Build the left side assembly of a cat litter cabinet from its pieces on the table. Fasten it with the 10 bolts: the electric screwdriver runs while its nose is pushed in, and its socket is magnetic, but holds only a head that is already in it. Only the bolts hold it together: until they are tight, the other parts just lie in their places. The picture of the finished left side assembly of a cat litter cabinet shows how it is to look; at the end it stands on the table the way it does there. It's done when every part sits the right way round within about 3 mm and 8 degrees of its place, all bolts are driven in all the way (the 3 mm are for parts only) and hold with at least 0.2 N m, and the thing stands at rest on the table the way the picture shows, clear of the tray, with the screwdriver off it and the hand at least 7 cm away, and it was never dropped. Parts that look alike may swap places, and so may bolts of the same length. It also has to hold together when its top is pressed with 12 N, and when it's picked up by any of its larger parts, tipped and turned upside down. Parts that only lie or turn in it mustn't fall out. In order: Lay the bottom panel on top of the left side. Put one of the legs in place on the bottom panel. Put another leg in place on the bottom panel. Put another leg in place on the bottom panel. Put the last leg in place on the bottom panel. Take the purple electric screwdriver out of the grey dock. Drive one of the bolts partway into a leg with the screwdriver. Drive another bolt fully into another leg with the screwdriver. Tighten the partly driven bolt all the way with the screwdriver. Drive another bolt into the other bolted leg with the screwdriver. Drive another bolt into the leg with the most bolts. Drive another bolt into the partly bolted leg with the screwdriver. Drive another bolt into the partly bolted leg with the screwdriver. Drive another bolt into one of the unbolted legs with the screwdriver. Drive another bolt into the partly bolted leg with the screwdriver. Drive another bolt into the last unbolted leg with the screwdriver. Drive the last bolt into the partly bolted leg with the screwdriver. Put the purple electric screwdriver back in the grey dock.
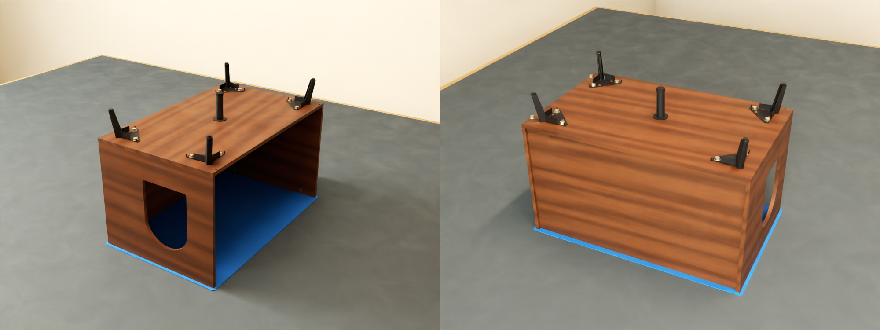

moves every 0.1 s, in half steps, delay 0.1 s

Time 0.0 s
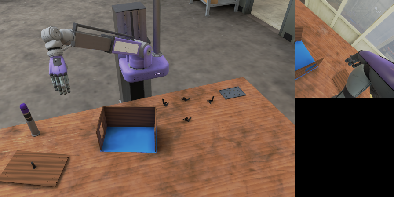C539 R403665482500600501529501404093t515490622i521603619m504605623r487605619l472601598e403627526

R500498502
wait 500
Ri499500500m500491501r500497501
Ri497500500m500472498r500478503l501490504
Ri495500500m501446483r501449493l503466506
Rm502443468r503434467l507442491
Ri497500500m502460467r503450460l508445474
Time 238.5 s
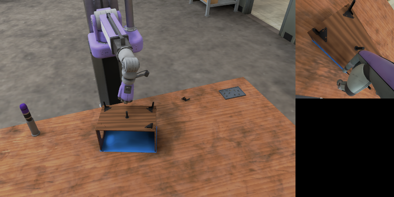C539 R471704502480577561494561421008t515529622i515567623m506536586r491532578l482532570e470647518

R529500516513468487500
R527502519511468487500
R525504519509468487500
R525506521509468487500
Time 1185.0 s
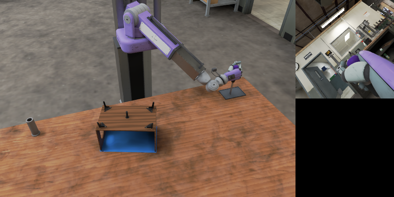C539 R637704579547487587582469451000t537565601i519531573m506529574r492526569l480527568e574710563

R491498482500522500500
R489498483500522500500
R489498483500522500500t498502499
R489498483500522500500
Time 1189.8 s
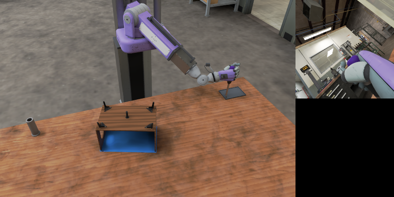C539 R635701570577492564559468426000t536565602i519531573m505529574r492526569l480527568e564705572

R513520545481486515500m500501499
R515524549479482517500
R515526551477482519500i501499494
R513526551475482519500t498503499
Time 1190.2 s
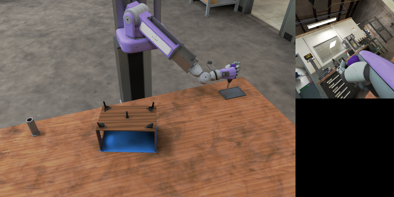C539 R638707580569508571569466436000t536565602i520531574m505529574r492526569l480527568e567703574

R509526550475482519500m500500499
R507526546475482519500
R506528544475482519500
R506528544473482520500
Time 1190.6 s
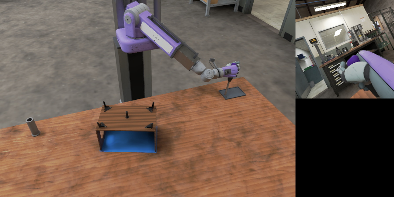C539 R640714590558529576581467452000t536565602i519531574m505529574r492526569l480527568e570700577

R502526540473482520500m500499499
R500524536473482520500i500499494
R498526536471482518500
R496526534471484518500l502500485
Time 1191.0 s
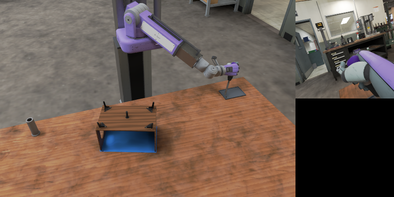C539 R640721598543549576590471468000t536565602i519531574m505529574r492526569l480527568e575696580

R494526532471484518500
R492528533471482516500
R492530531471482514500
R489530527473484514500
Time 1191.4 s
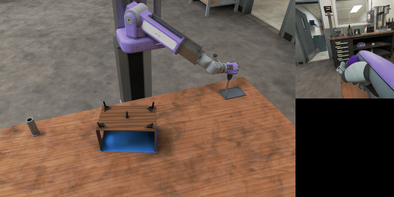C539 R639727604530565570595475483000t536565602i519531573m505529574r492526569l480527568e577694583

R489528521475486513500
R491530515479486511500
R494530506486490507500
R494528500t498504498i501499494
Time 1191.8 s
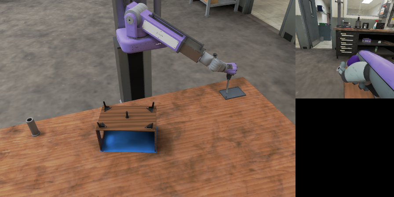C539 R637736609515579559598482498000t536565602i519531573m505529574r492526569l480527568e581694587

R496522496
R496516496496500500500
hold
hold
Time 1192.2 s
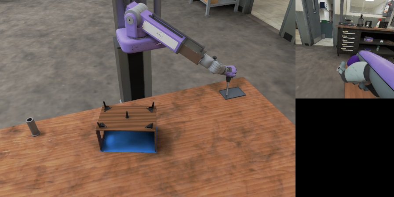C539 R636741608515580558599483499000t536565602i519532574m505529574r492526569l480527568e581697587

hold
Rl503501485
Rt498503498m500500499
hold
hold
hold
hold
hold
hold
Ri502498494
hold
Rm501501499
Ri501499494l502500485
hold
Rm500500499
hold
hold
hold
hold
Rm499500499
hold
Rm499499499l503501485
hold
Ri500500494
hold
Rm501500499
hold
hold
Ri501499494
hold
Rt498502499
Rl502500485
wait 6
R500498498
R504500494498504500500
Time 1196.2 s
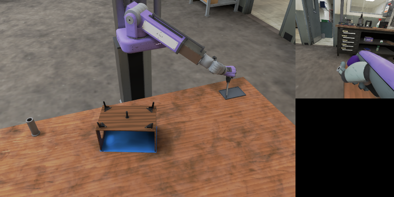C539 R636741608515580558599483499000t536565602i519532573m506529574r492526569l480527568e581697587

R508502492498508500500m499501499l503501485
R504500492
R500500494
R496498492i502499494
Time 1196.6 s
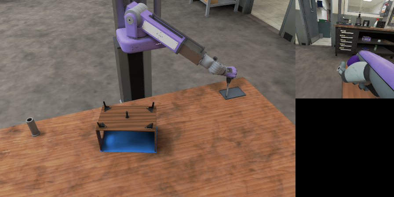C539 R638742607517580557598483495000t536565602i519532573m505529574r492526569l480527568e581698587

R496498494m500500499
R492498494500498500500r499503484
R490498495500496500500
R490498495500496500500t498503498m501499499
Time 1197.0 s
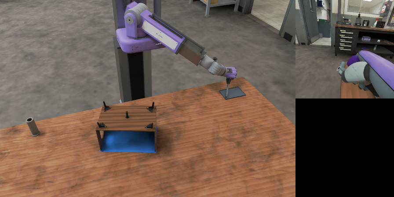C539 R637742605516580557598483496000t536565602i519532574m505529574r491526569l480527568e581698585

R492498494i501499494
R494498496500498500500
Rr500503484
Rl502500485
